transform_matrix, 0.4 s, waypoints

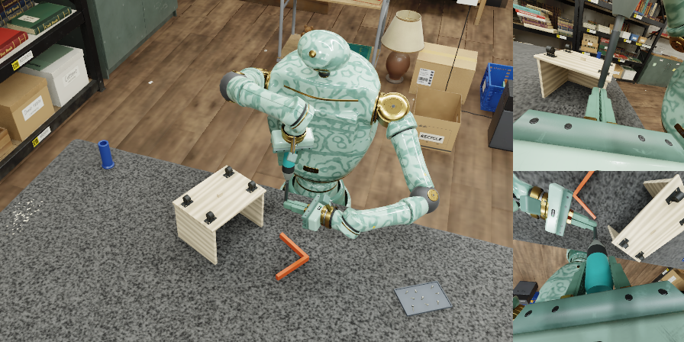R 485 -9 1117, -23 -12 -96, 47 -88 0, 37. L 491 3 944, -17 -98 -13, -98 18 0, 1. Base. Camera 1602 268 2087, -71 -24 -66, -33 94 2
right matrix: 0.852 0.469 -0.234 0.485 0.452 -0.883 -0.124 -0.009 -0.264 -0.001 -0.964 1.117; gripper: 0.037
left matrix: -0.020 -0.984 -0.175 0.491 -0.128 0.176 -0.976 0.003 0.992 0.003 -0.129 0.944; gripper: 0.001
base: 0.000 0.000 0.000

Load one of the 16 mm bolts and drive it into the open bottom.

right matrix: 0.852 0.469 -0.233 0.485 0.452 -0.883 -0.124 -0.009 -0.264 0.000 -0.964 1.119; gripper: 0.000
left matrix: -0.020 -0.984 -0.175 0.491 -0.128 0.176 -0.976 0.003 0.992 0.003 -0.130 0.944; gripper: 0.016
